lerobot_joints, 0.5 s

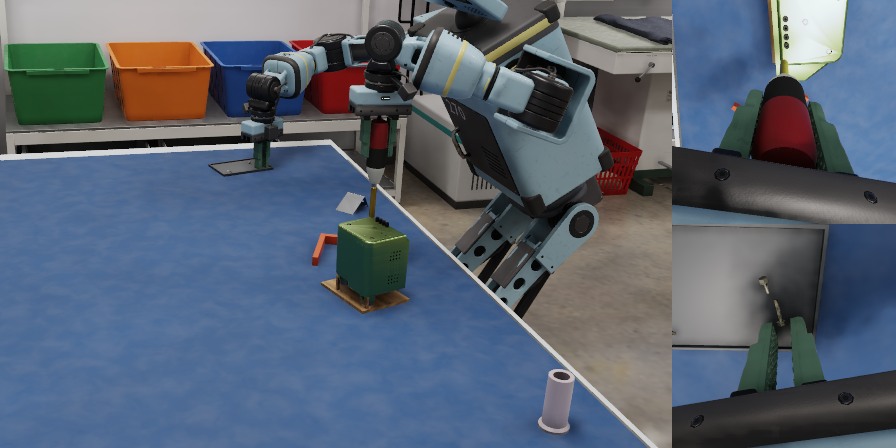R joints 104 51 -86 92 -100 82 -76, 542 -317 16, 0 -1 -100, -89 -46 0, 13. L joints 139 62 -90 91 -82 107 -62, 514 415 280, 2 2 -100, 100 -2 1, 37. Torso joints 363. Base. Camera 1170 1995 807, -32 -87 -37, -94 33 5
{"right_j1.pos": 104.3, "right_j2.pos": 51.4, "right_j3.pos": -86.2, "right_j4.pos": 92.1, "right_j5.pos": -100.2, "right_j6.pos": 81.8, "right_j7.pos": -76.1, "right_grip.pos": 12, "left_j1.pos": 139.4, "left_j2.pos": 62.3, "left_j3.pos": -90.0, "left_j4.pos": 90.9, "left_j5.pos": -81.7, "left_j6.pos": 106.6, "left_j7.pos": -61.6, "left_grip.pos": 33, "t1.pos": 363.3, "forward.pos": 0.0, "left.pos": 0.0, "turn_left.pos": 0.0}

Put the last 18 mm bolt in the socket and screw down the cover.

{"right_j1.pos": 105.1, "right_j2.pos": 51.9, "right_j3.pos": -85.5, "right_j4.pos": 89.7, "right_j5.pos": -99.3, "right_j6.pos": 82.6, "right_j7.pos": -79.1, "right_grip.pos": 12, "left_j1.pos": 138.8, "left_j2.pos": 62.4, "left_j3.pos": -90.2, "left_j4.pos": 90.6, "left_j5.pos": -81.1, "left_j6.pos": 106.3, "left_j7.pos": -61.9, "left_grip.pos": 0, "t1.pos": 363.1, "forward.pos": 0.1, "left.pos": 0.1, "turn_left.pos": 0.0}
